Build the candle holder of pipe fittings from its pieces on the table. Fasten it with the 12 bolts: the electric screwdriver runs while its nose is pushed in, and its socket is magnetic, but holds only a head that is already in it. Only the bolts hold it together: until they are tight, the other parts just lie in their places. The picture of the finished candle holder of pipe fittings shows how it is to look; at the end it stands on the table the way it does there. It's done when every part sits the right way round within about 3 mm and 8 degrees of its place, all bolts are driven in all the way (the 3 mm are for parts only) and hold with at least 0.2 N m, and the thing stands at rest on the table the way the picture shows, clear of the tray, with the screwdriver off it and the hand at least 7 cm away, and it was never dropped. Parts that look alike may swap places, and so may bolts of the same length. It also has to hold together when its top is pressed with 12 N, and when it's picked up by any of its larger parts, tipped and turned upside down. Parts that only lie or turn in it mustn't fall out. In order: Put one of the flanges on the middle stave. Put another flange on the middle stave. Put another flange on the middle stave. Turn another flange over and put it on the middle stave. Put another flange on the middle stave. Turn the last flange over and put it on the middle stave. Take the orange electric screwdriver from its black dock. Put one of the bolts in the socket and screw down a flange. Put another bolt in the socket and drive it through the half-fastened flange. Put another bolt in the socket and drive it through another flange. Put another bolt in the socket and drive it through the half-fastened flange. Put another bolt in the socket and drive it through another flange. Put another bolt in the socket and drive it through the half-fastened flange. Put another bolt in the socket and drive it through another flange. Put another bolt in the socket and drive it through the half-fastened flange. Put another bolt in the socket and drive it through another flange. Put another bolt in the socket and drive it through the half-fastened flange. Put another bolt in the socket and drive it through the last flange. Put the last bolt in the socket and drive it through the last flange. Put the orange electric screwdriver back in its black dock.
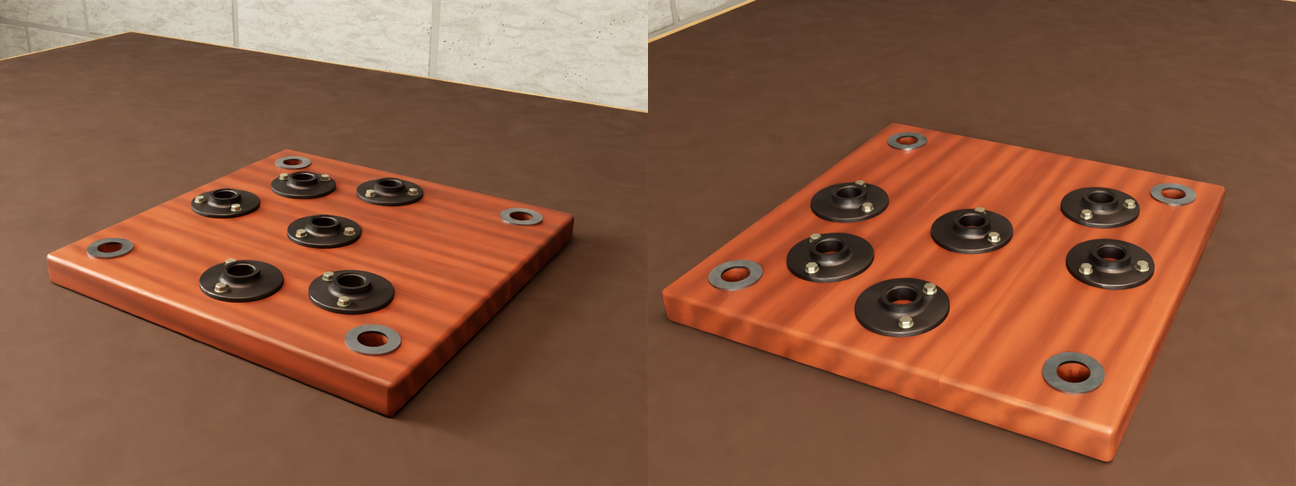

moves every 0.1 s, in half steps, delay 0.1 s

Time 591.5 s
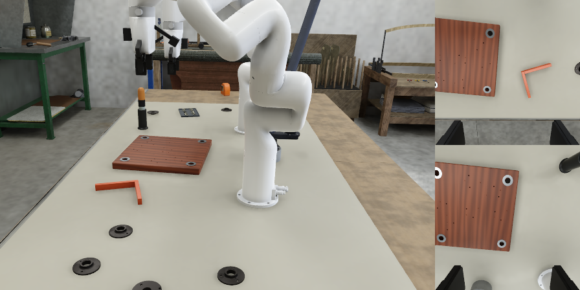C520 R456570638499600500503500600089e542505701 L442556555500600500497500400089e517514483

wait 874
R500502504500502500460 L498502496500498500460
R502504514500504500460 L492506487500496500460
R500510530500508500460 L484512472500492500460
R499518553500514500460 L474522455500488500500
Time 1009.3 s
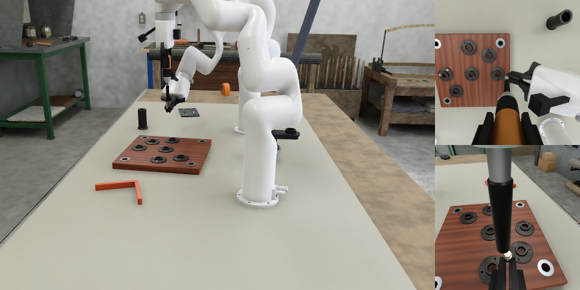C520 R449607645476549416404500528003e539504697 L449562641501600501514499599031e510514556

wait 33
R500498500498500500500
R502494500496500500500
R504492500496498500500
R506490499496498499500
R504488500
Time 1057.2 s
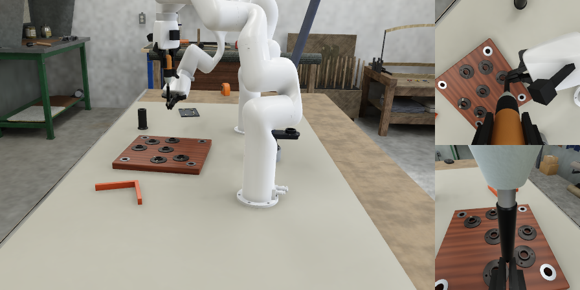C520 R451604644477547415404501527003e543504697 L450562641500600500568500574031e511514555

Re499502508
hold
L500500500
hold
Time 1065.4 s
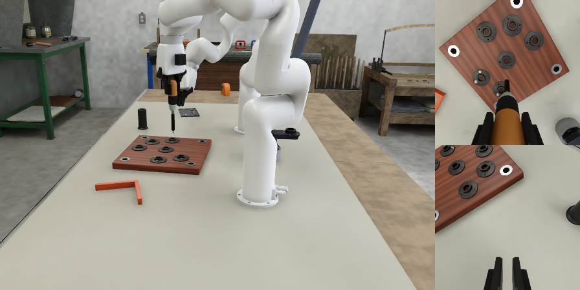C520 R457613691480584449424520562011e554505692 L459580595501600501568499574031e528503518

R506516566523518477500 L510540454
R508518565523518477500 L504542471
R507518570523518477500 L502542484
R507518570523518477500 L501536494
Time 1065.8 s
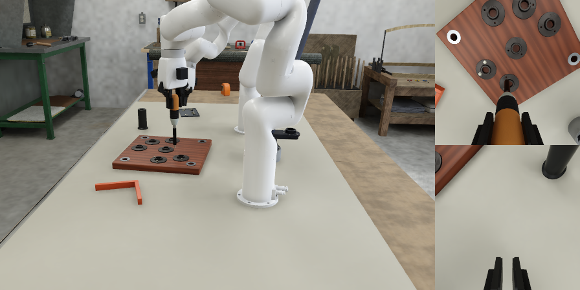C520 R459617706489593466438520576011e549504689 L461590586501600500568499574031e531504510

R506518568523518477500 L500526498
R506518568523518477500 L500514500
R504518568523518477500
R506516568523518477500
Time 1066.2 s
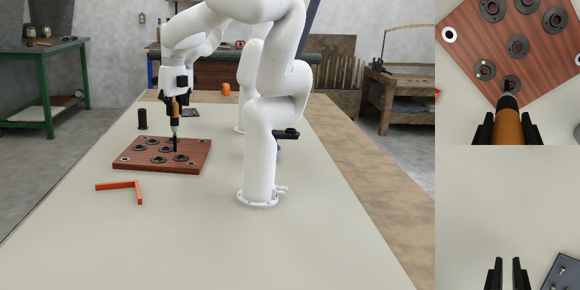C520 R461621721502598483452516586011e539503689 L461595586501600500568499574031e531503511

R508514567523518477500 L500496502
R506512568523520477500
R506514564522518479500
R507522558520516481500
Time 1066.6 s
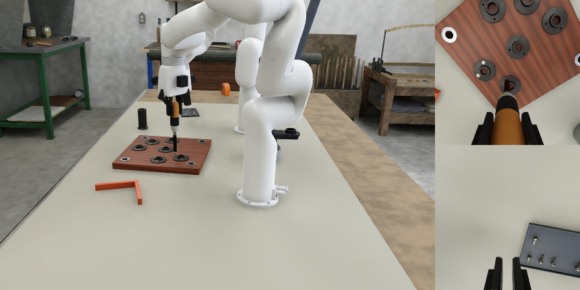C520 R463624736518598498468508594011e528503692 L461595586501600500568499574031e531503511

R508530545516512484500
R503538528511508489500
R500542514505504495500
R500538504
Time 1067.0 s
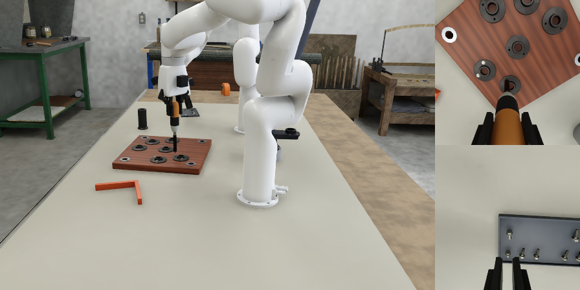C520 R464631745528596505477502597011e517506696 L461594586501600500568499574031e531503511

R500528502502500500500
R500516500
hold
hold
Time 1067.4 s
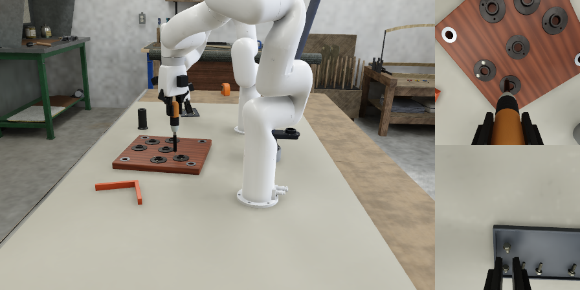C520 R464636745528596506477501597011e512507697 L461594586501600500568499574031e531503511

hold
hold
hold
hold
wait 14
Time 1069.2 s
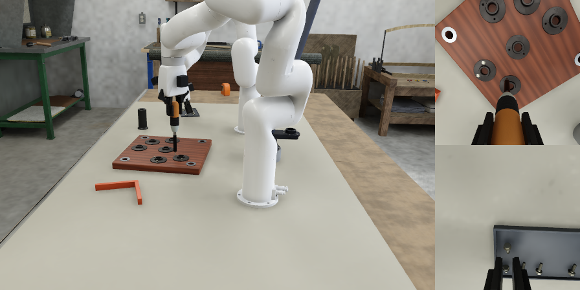C520 R464636745528596506477501597011e513507697 L461594586501600500568499574031e531503511

hold
hold
hold
hold
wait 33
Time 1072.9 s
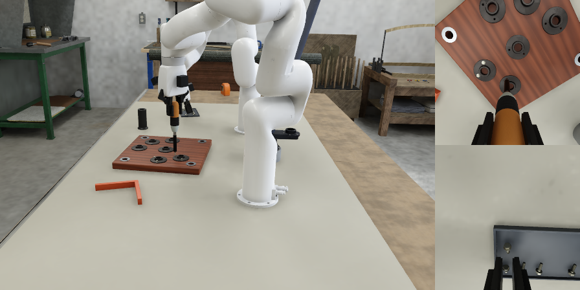C520 R464636745528596506477501597011e513507697 L461594586501600500568499574031e531503511

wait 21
R500504500 L500502500
R500510500502500500500 L502508498
R502512500 L502510498
R500510500500500500497 L500506498
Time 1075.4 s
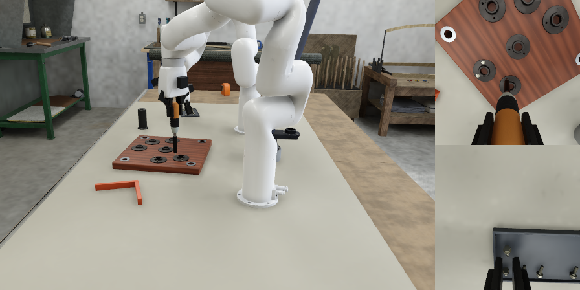C520 R464638745528596507477500597011e512507698 L462596586501600500568499574031e531503511

R500506500500500500505 L500502500
L500502500
R500504500 L500504500
R500506500
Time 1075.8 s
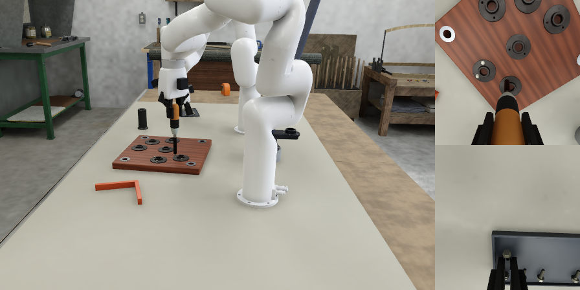C520 R464639745528596507477500597006e511508698 L461597586501600500568499574031e530503511

R502506498 L500502500
R502504498
hold
R502502498500500500495
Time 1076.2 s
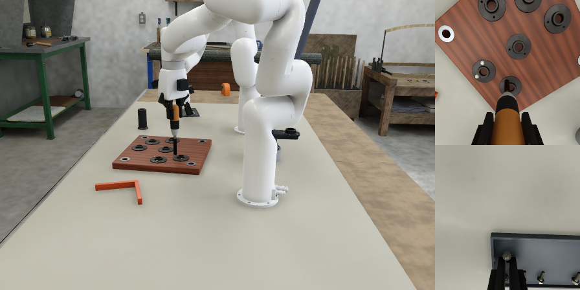C520 R464639745528596507477500597005e510508698 L462598586501600500568499574031e530503512

hold
hold
hold
hold
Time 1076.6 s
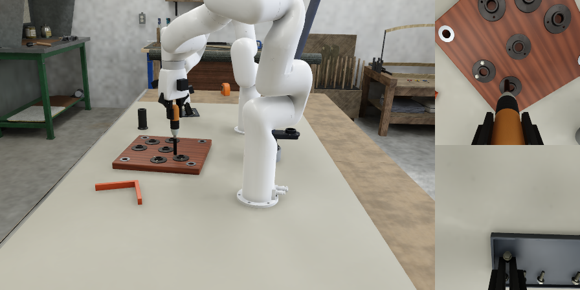C520 R464639745528596507477500597004e510508698 L462597586501600500568499574031e530503512

hold
hold
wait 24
R502496498 L500500500
R502486498 L500506500
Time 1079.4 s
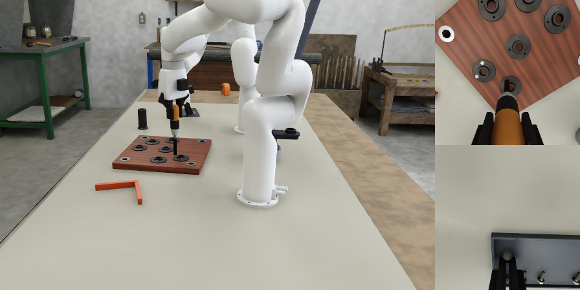C520 R464639745528596507477500597003e511508698 L461597586501600500568499574031e530503512

R499466492498498502500 L500510500
R494442485495496505500 L502510498
R492436467489490509500 L502512498
R491450443484486516500 L503514496
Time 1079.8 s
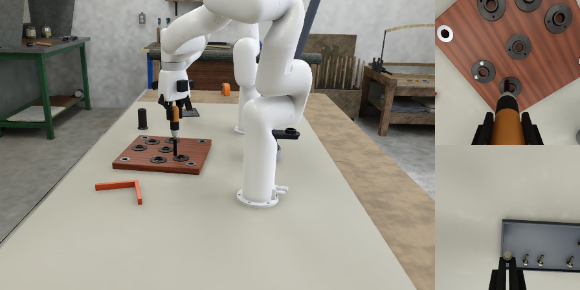C520 R464630742525597505474502597003e517506696 L461599586501600500568499574031e530503512

R489470429478482521500 L503514496
R489482425476480521500 L504514498
R488486421477480523500
R486488423479482523500 L504512498500500500500
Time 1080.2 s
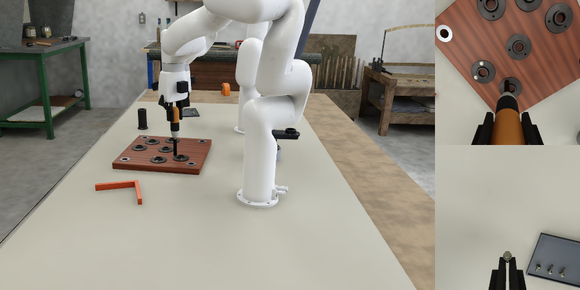C520 R461624726510599493460511591003e531503690 L462599586501600500567499574031e530503512

R487488425477482523500
R487486425477480523500 L503514496
R491486425477480523500
R491486425477482523500e543504509
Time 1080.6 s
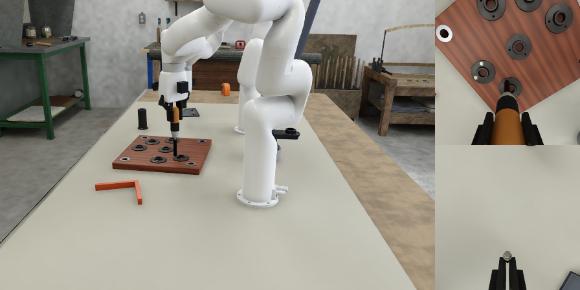C520 R458621709496597477444517581003e541503688 L462599586501600501567499574031e530503512

R490486423477482523500 L504514498
R489488425477482523500
R490488421477480523500 L504514498
R489486425477480523500 L504514498
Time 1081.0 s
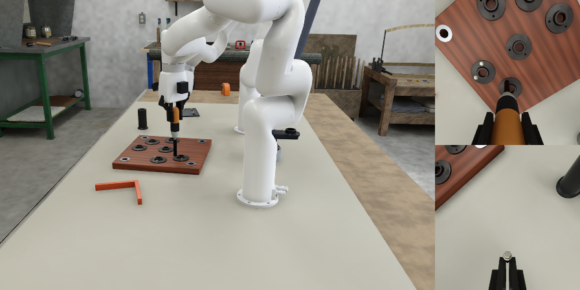C520 R456618692485590460430519569003e549504690 L462600586501600501567499574031e530503512

R487486425477480525500
R489486425477482523500 L504514498
R490486423477482523500 L504516498
R491486425477482523500
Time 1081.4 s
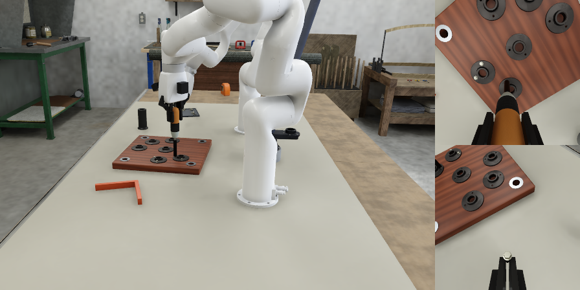C520 R454615675477579443418516555003e551505693 L462600586501600501567499574031e530503512

R492488422477480523500
R490486423477480523500
R489484425477482523500
R491486427479482523500
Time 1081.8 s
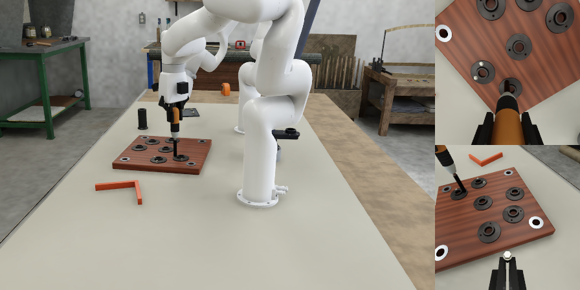C520 R452612658475563427408509539003e547504696 L462600586501600500567499574031e530503512

R492486438482484518500 L504516498
R493488457486490514500
R495488472491494509500
R497488490
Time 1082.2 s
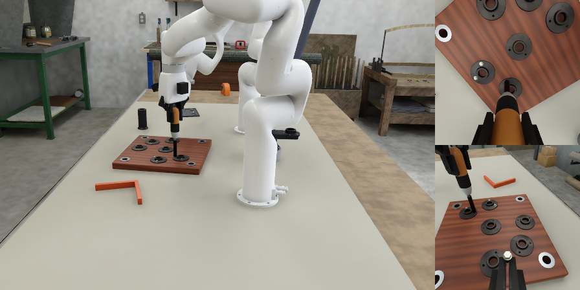C520 R450609646476551417404501529003e540503695 L462600586501600500567499574031e530503513

R498488498
L504516498
hold
hold
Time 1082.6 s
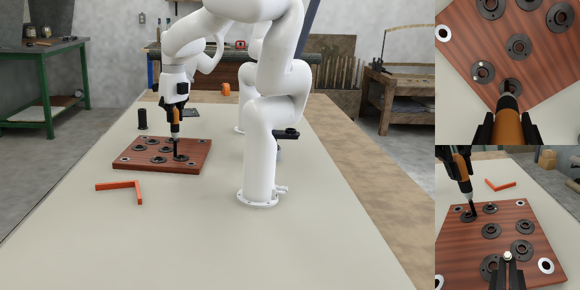C520 R450607645476550417404500528003e541503695 L462601586501600500567499574031e530503513

hold
hold
L504510498
L504502498
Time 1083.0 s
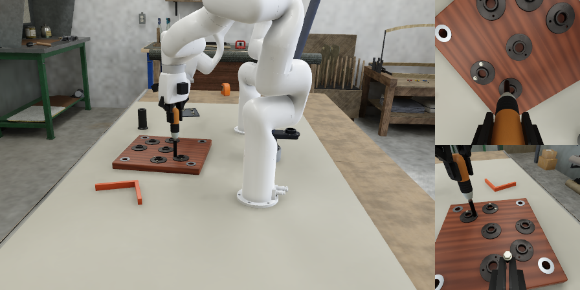C520 R450607645476550417404500528003e541503695 L461601586501600501567499574031e530503513

L504496498
L502494498
L500488500
L500476500
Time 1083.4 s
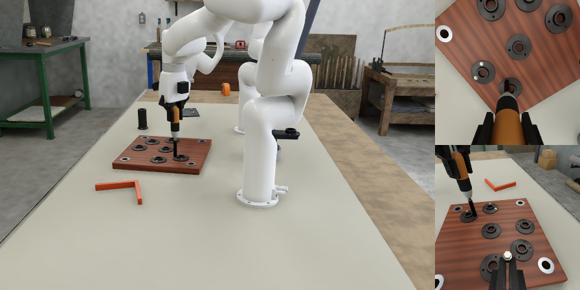C520 R450607645476550417404500528003e541503695 L462600586500600501567499574031e530503512

L500466500
L500470500
L498476500
L498482502
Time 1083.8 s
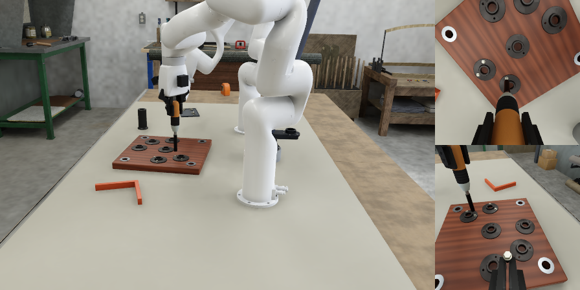C520 R450607645476550417404500528003e541503695 L462594586501600501567499574031e531504510

L500488502
hold
hold
hold
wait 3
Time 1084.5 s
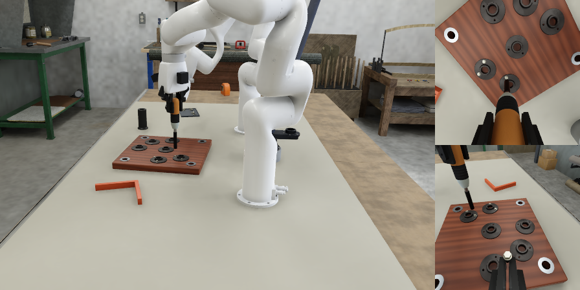C520 R450607645476550417404500528003e541503695 L462592586501600501567499574031e532504510

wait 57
L498496500
L498486500
L498472502500498500500
L498454512500496500500
L494442529500492500500
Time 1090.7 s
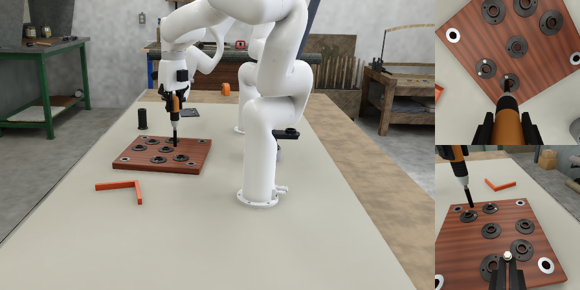C520 R450607645476550417404500528003e541503695 L461589586501600501567499574031e532504510

L488442552500488500500
L484446568500484500500
L482454579498480500500
L478458585500478500500
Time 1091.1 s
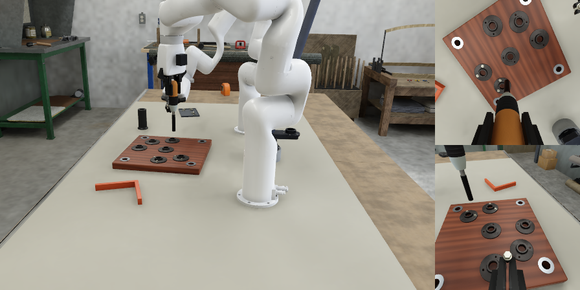C520 R450607645476550417404500528003e541503695 L459577596501600501560499580031e529503516

L483462587500480500500
L482460585500480500500
L480458583500478500500
L480460581500480500500
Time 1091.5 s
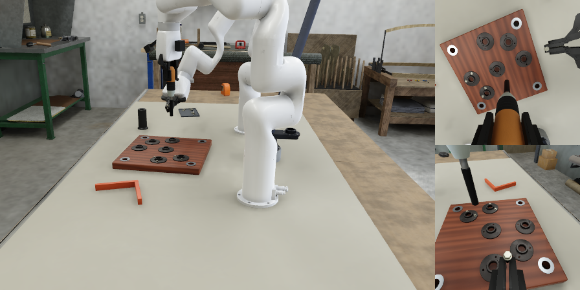C520 R450607645476550417404500528003e541503695 L455568615501600500546499589031e521504532

R500500500498498500500 L480458585502480502500
L484466579502482502500
R500500500500500500500 L484484566500486500500e476532565
L488502550500490500500
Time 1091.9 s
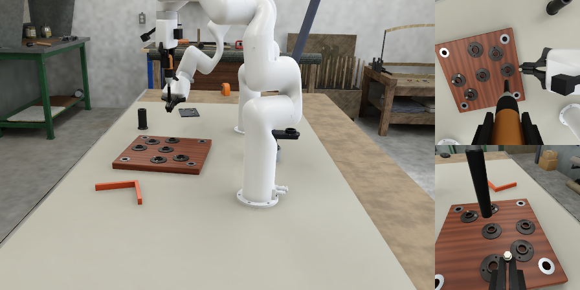C520 R450607645476550417404500528003e540503695 L451560633501600501532499595031e514510548

L492512531
L496508519502498502500
hold
L500502502
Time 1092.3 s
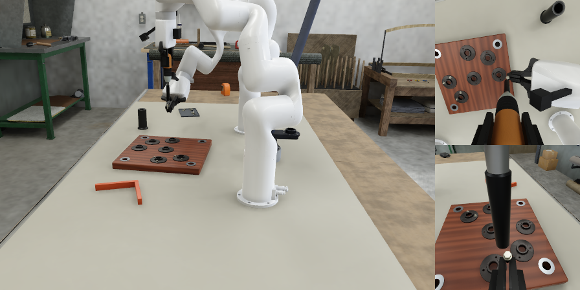C520 R450607645476550417404500528003e540503695 L450562641501600501527499596031e511514556

hold
hold
hold
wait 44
R502496500498504500500
